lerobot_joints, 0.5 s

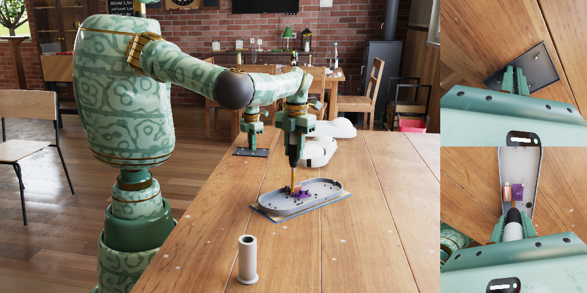R joints 72 65 -74 105 111 -104 42, 455 -353 159, 1 0 -100, 49 -87 0, 30. L joints 70 24 -90 77 91 -87 95, 509 126 15, 3 0 -100, 21 -98 0, 6. Torso joints 332. Base. Camera -52 -1305 542, 26 91 -32, 96 -29 -2
{"right_j1.pos": 72.5, "right_j2.pos": 64.6, "right_j3.pos": -74.0, "right_j4.pos": 104.9, "right_j5.pos": 110.8, "right_j6.pos": -104.1, "right_j7.pos": 42.4, "right_grip.pos": 27, "left_j1.pos": 69.7, "left_j2.pos": 23.6, "left_j3.pos": -90.2, "left_j4.pos": 77.1, "left_j5.pos": 90.8, "left_j6.pos": -87.0, "left_j7.pos": 94.9, "left_grip.pos": 6, "t1.pos": 331.6, "forward.pos": 0.0, "left.pos": 0.0, "turn_left.pos": 0.0}

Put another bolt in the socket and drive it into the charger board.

{"right_j1.pos": 72.8, "right_j2.pos": 64.6, "right_j3.pos": -73.9, "right_j4.pos": 104.9, "right_j5.pos": 111.2, "right_j6.pos": -104.5, "right_j7.pos": 42.6, "right_grip.pos": 0, "left_j1.pos": 69.7, "left_j2.pos": 23.6, "left_j3.pos": -90.2, "left_j4.pos": 77.2, "left_j5.pos": 90.7, "left_j6.pos": -86.9, "left_j7.pos": 94.8, "left_grip.pos": 7, "t1.pos": 331.5, "forward.pos": 0.0, "left.pos": -0.1, "turn_left.pos": 0.0}
